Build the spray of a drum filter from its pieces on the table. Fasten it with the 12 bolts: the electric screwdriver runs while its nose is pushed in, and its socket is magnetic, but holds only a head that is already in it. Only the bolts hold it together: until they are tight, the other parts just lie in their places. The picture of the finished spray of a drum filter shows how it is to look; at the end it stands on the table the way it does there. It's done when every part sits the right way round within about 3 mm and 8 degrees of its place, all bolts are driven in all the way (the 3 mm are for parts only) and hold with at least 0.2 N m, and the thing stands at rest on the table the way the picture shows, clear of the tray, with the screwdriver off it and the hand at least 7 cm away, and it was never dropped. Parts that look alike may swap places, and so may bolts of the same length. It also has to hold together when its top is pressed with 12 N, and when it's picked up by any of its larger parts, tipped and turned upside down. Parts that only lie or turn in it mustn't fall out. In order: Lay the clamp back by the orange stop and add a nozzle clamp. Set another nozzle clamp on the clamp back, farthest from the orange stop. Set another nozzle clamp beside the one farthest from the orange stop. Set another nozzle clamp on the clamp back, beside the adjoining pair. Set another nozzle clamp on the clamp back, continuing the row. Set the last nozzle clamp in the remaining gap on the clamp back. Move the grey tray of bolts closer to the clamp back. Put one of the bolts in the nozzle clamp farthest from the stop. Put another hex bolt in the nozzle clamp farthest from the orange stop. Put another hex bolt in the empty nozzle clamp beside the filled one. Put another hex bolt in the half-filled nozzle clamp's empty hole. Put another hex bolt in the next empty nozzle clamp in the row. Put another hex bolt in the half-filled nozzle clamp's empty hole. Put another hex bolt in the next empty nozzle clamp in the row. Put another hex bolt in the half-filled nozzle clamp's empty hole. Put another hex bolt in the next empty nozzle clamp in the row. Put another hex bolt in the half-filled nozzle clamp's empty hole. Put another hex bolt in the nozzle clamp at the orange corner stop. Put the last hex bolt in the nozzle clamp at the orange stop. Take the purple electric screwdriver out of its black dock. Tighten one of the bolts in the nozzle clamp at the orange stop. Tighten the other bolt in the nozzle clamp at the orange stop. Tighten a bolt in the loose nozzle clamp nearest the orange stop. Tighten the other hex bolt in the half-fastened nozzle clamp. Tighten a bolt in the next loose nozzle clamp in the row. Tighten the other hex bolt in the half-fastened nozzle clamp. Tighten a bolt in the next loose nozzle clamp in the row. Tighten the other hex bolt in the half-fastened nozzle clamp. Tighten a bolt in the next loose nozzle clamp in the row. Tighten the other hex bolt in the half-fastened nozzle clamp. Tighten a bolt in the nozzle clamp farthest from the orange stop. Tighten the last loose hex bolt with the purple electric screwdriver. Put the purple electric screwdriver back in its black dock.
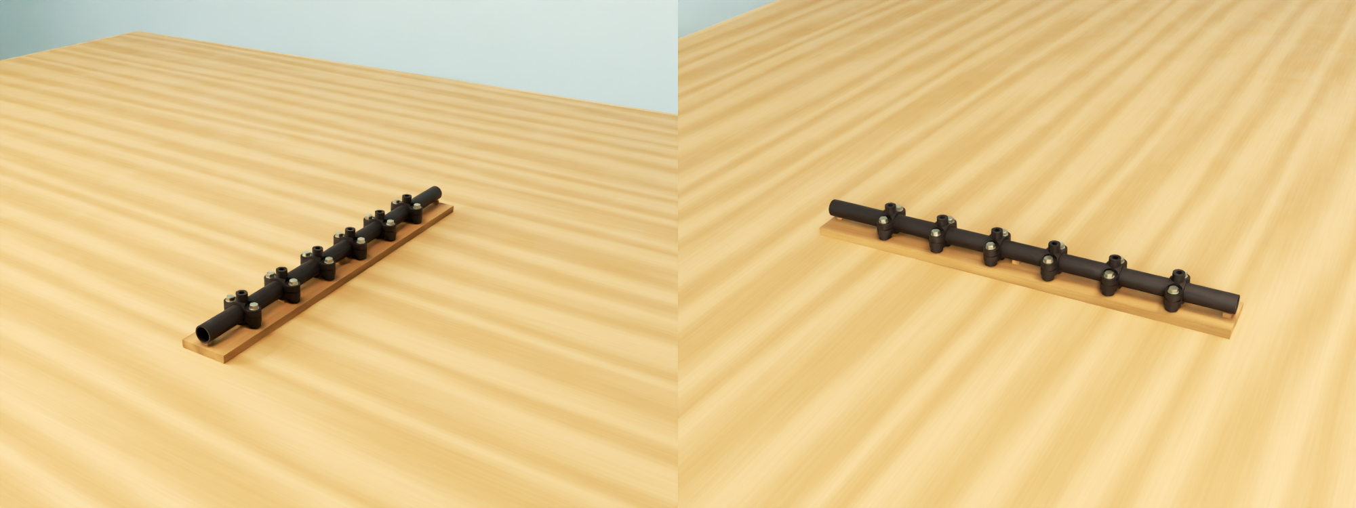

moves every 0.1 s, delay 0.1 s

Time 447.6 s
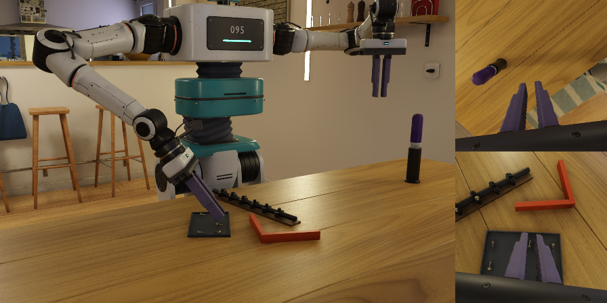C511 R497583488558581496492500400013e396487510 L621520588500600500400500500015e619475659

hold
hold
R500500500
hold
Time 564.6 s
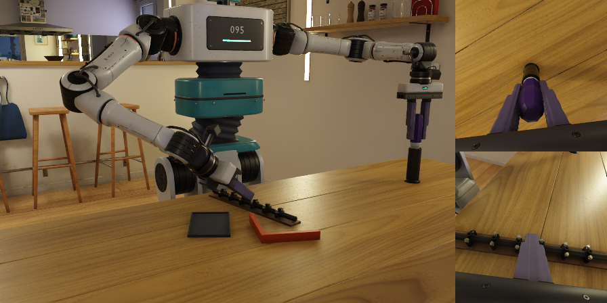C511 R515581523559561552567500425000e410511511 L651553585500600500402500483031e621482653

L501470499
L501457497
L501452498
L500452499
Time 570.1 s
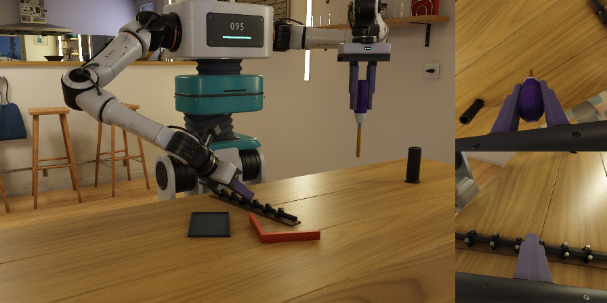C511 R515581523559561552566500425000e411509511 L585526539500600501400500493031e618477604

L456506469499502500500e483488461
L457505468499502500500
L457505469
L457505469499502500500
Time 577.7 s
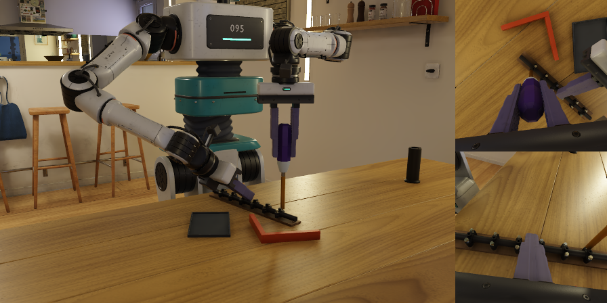C511 R515581523560561552566499425000e411510511 L534549502500600500400500500031e577482562

hold
hold
hold
hold
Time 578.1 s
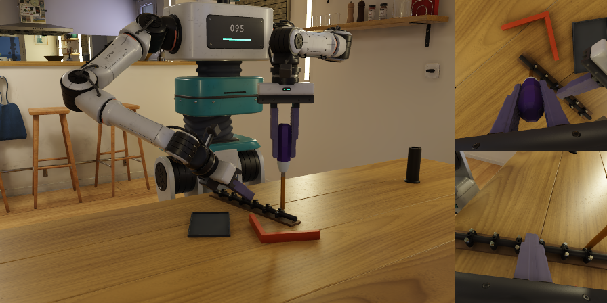C511 R515581523560561552566499425000e411510511 L534549502500600500400500500031e577482562

hold
hold
hold
hold
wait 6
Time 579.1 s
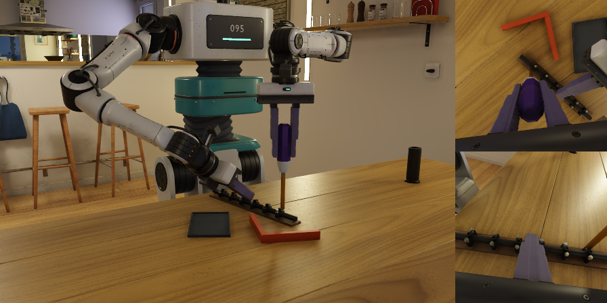C511 R515581523560561552566499425000e411510511 L534549502500600500400500500031e577482562

hold
hold
hold
hold
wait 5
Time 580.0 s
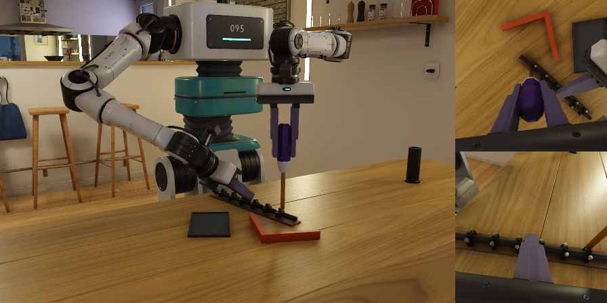C511 R515581523560561552566499425000e411510511 L534549502500600500400500500031e577482562

hold
hold
hold
hold
hold
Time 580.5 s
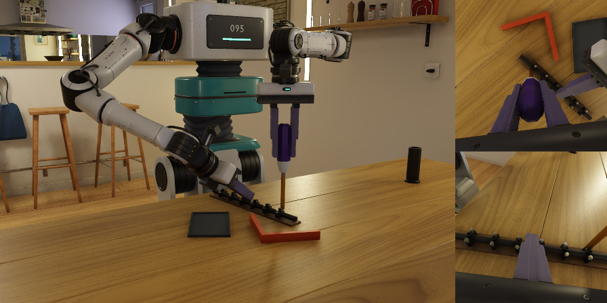C511 R515581523560561552566499425000e411510511 L534549502500600500400500500031e577482562

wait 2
L500504500
hold
L500505500
hold
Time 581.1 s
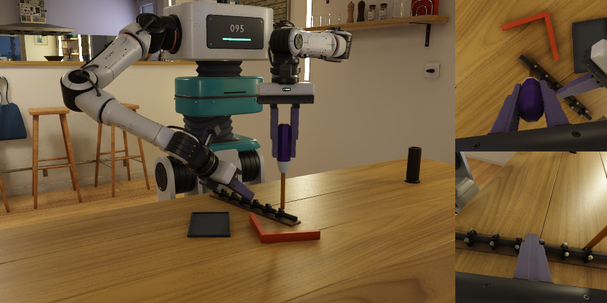C511 R515581523560561552566499425000e411510511 L534549502500600500400500500031e577482562

L500505500
hold
hold
L500505500
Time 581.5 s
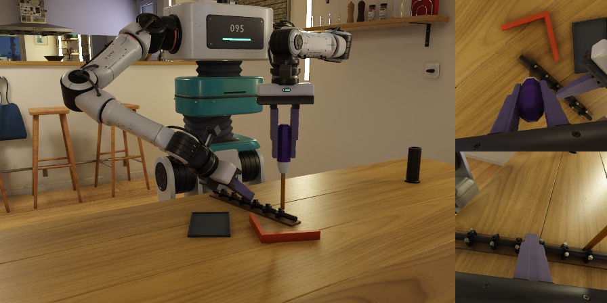C511 R515581523560561552566499425000e411510511 L534550502500600500400500500031e577482562

hold
hold
hold
hold
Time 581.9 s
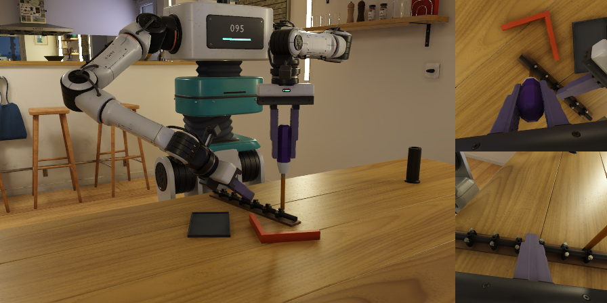C511 R515581523560561552566499425000e411510511 L534550502500600500400500500031e577482562

hold
hold
L500505500
hold
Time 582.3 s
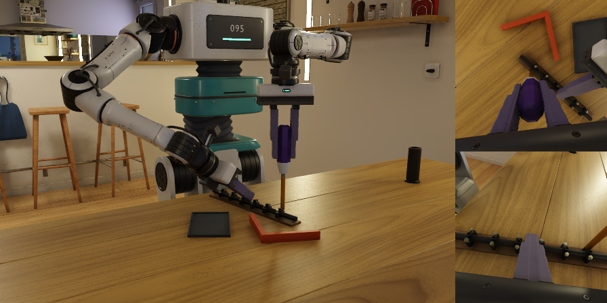C511 R515581523560561552566499425000e411510511 L534550502500600500400500500031e577483562

hold
hold
hold
hold
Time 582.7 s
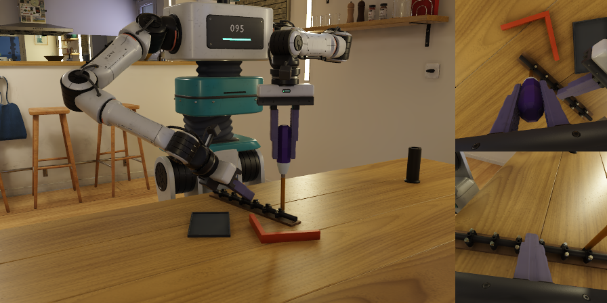C511 R515581523560561552566499425000e411510511 L534550502500600500400500500031e577483562

L500505500
hold
hold
hold
